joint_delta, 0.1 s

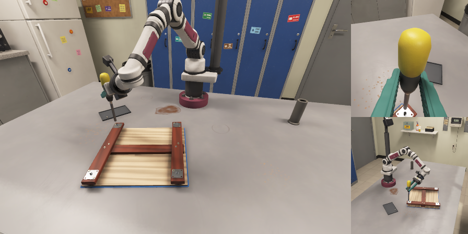R joints 11 51 78 -88 103 -79, 373 -274 180, -44 -76 -48, -87 50 0, 29. Camera 867 158 434, -81 -26 -52, -29 96 -2

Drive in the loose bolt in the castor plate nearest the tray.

R509504512501481518471
